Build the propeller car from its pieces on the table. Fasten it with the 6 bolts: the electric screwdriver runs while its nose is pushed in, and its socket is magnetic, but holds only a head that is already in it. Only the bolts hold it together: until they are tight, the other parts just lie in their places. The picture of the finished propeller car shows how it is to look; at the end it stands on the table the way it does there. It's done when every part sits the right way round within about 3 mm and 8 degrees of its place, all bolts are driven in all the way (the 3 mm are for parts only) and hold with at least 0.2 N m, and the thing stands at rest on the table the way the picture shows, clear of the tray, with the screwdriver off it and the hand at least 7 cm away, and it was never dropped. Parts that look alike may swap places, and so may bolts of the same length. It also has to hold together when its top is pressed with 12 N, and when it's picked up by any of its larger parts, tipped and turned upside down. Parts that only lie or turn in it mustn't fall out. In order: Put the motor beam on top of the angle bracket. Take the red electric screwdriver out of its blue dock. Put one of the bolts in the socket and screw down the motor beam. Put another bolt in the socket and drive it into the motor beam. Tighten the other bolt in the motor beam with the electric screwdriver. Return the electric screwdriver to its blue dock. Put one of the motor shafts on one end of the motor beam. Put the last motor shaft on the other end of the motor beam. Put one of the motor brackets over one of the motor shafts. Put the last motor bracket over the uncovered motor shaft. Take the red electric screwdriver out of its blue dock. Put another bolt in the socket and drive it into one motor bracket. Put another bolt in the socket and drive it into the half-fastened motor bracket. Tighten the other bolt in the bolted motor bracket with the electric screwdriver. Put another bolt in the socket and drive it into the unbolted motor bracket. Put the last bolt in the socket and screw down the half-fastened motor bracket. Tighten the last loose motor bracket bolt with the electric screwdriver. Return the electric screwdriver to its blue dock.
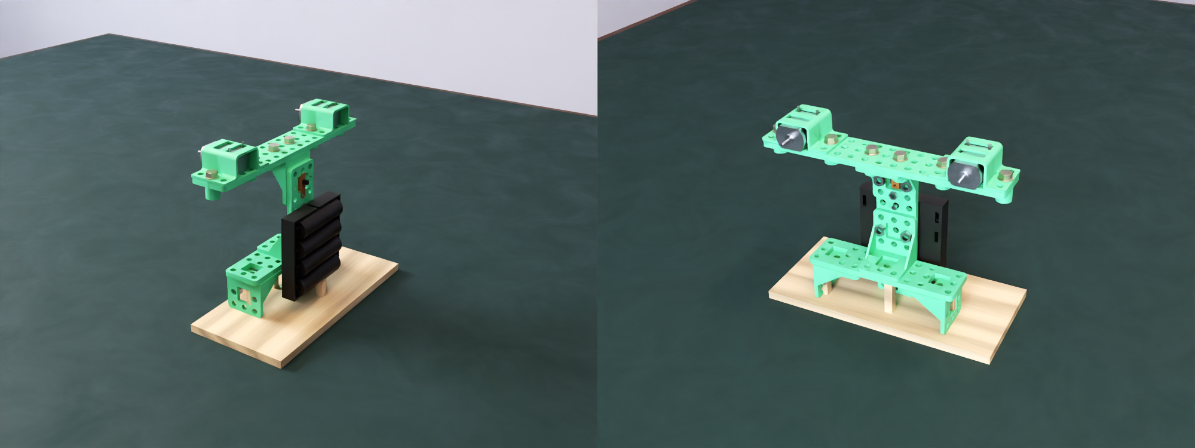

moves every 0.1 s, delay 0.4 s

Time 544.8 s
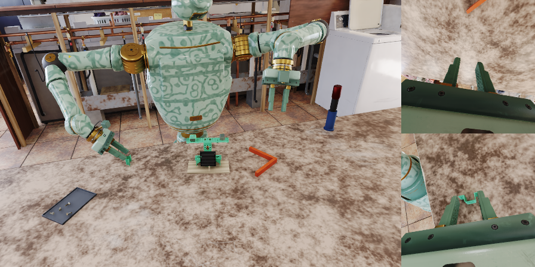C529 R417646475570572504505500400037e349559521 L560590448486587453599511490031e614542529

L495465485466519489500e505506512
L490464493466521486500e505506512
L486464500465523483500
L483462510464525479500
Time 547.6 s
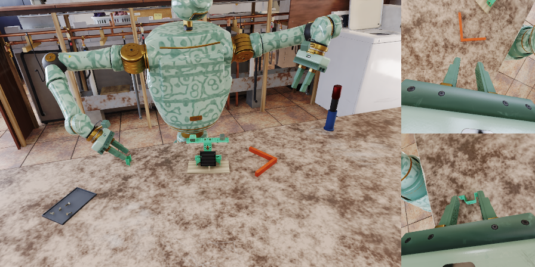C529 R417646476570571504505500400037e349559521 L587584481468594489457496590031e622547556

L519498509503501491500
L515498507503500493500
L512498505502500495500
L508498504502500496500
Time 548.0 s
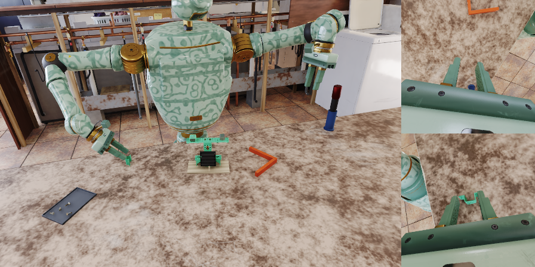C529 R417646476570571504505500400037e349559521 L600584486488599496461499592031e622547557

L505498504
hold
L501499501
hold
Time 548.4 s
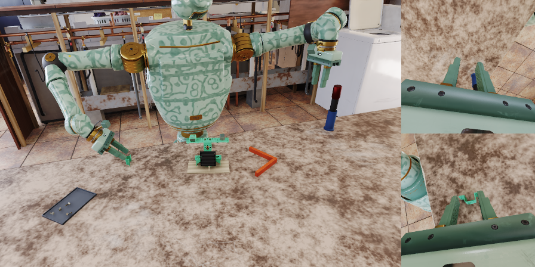C529 R417646476570572504505500400037e349559521 L607584489499600499462500592031e622547558

L500500500
hold
hold
hold
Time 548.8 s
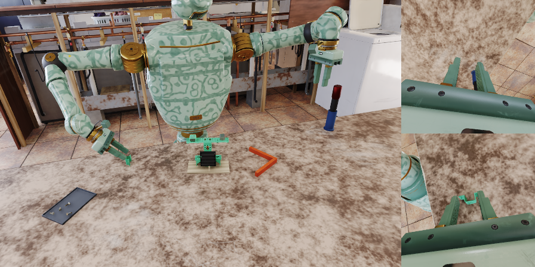C529 R417646476570572504505500400037e349559521 L609583490501600500462500592031e622547558

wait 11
R499504499
R499509498500500499500
R499513499
R499513500
R500511500
R500508500
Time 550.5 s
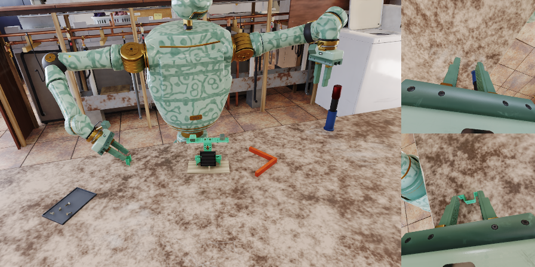C529 R417647475570571504505500400037e349559520 L609584490501600500462500592031e622547558

R500504500
R500501500
hold
R500500500500500500482
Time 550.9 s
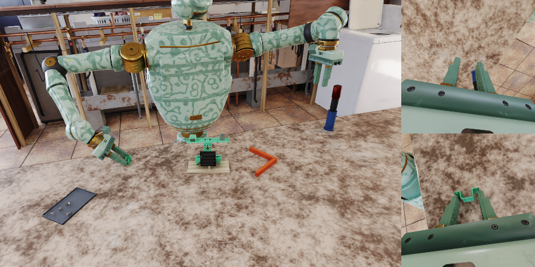C529 R417652475571571504505500400037e350562517 L609584490501600500462500592031e622547558

hold
hold
hold
hold
hold
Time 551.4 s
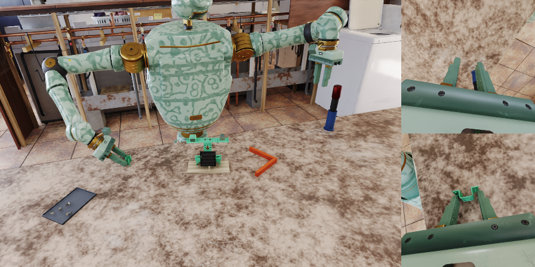C529 R417653475570571504505500400025e350563516 L609584490501600500462500592031e622547558

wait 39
R500497501 L502500503500500500525
R500490501 L507501508
R502482500503501501500 L514501515
R507475500509504503500 L522501524500500499500
R516471500515507506500 L528502531
R527468500520509508500 L532503535500501500500
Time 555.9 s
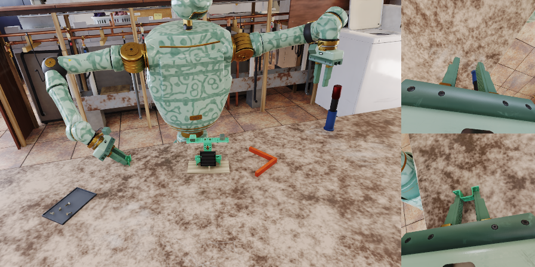C529 R417652475570571504505500400023e350562517 L609584490501600501462500592049e622547559

R536468498522510510500 L535503537e496522527
R540471497523511511500 L536503539e494514529
R542474497522512512500e513518462 L537504541
R544477498521513513500 L538508542e492505530
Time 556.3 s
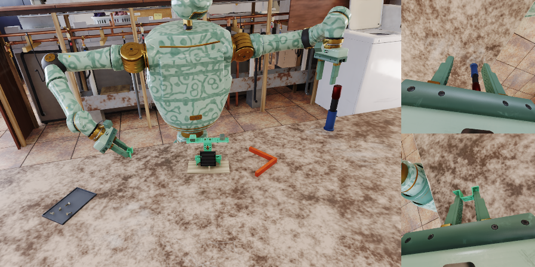C529 R421641475566574510497516401023e349559519 L619584501501600500462500593056e622555567

R546477496520513514500e525519451 L537512537
R546477497520513515500 L532514534e491495526
R545482499520513516500e538513446 L524519526
R546481498518513516500 L515516515e494495514
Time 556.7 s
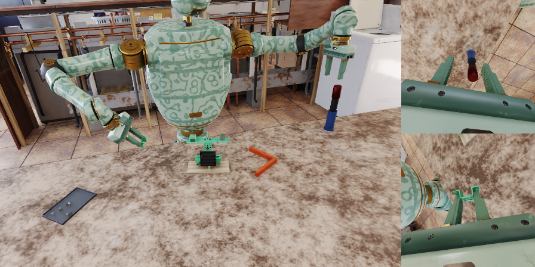C529 R439630474556579526476545414023e353564507 L635587519500600500463500593056e620564579

R546485498517513517500e549506452 L508515506
R547484497516512518500 L502506502500500499500e498495505
R548488497516513519500e559502460
R549486496514513519500 Le500495502
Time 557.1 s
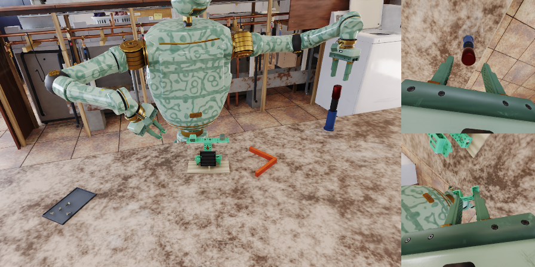C529 R458621473543581540449559437023e367569485 L647594531500600501463500593056e617564589

R549491496514513520500e564498472 L500501501
R549490495512512521500 Le500497501
R549495497511512522500e569495486
R549495497510512521500 Le500497500
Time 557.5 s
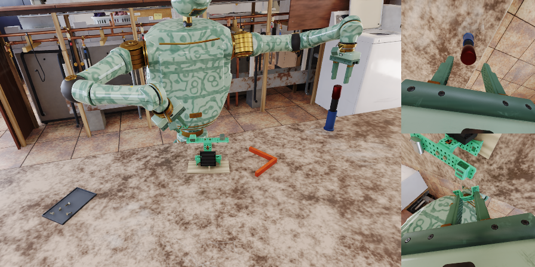C529 R479614472529579553423553463023e391569466 L648596532501600501463500593056e616564591

R544503498509511521500
R536507497507509518500
R525512498505507514500
R513515499503505510500
